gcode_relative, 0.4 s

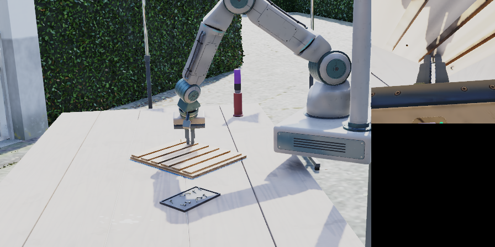R 522 146 34, 21 -35 -91, 86 51 0, 6. Base. Camera -453 1706 574, 52 -82 -25, -85 -53 -4

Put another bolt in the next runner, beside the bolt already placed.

G91 G1 X0.0 Y0.0 Z0.0 A0.0 B0.0 C0.0 S21.0
